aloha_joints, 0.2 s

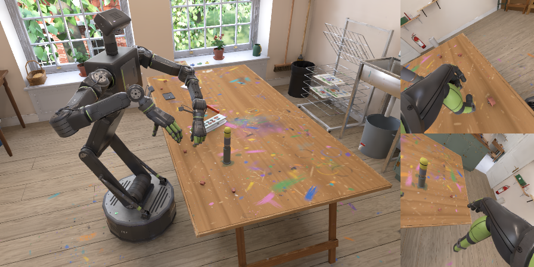R joints 53 82 -37 118 -107 75 -146, 444 -377 320, 0 0 -100, 100 0 0, 96, tips 15 -12 123, 21 106 124, 4 106 125, -13 107 122, -28 104 102. L joints 67 16 -92 76 88 -40 -4, 463 -87 75, -23 -13 -97, -46 89 -1, 22, tips 16 -21 106, 17 -72 108, 6 -44 74, -10 -40 66, -22 -39 60. Torso joints 457. Base. Camera 853 -1303 980, -23 81 -55, 97 25 -3
[1.169, 0.272, -1.610, 1.330, 1.539, -0.690, -0.076, 0.23, 0.016, -0.021, 0.106, 0.017, -0.072, 0.108, 0.006, -0.044, 0.074, -0.010, -0.040, 0.066, -0.022, -0.039, 0.060, 0.916, 1.434, -0.642, 2.065, -1.870, 1.315, -2.547, 1.00, 0.015, -0.012, 0.123, 0.021, 0.106, 0.124, 0.004, 0.106, 0.125, -0.013, 0.107, 0.122, -0.028, 0.104, 0.102, 0.457, 0.000, 0.000, 0.000]

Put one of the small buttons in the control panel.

[1.123, 0.335, -1.655, 1.459, 1.433, -0.627, 0.069, 0.22, 0.016, -0.021, 0.106, 0.016, -0.072, 0.108, 0.006, -0.044, 0.073, -0.010, -0.040, 0.066, -0.022, -0.039, 0.060, 0.915, 1.435, -0.643, 2.063, -1.871, 1.313, -2.548, 1.00, 0.015, -0.012, 0.123, 0.021, 0.106, 0.124, 0.004, 0.106, 0.125, -0.013, 0.107, 0.122, -0.028, 0.104, 0.102, 0.457, 0.000, 0.000, -0.001]
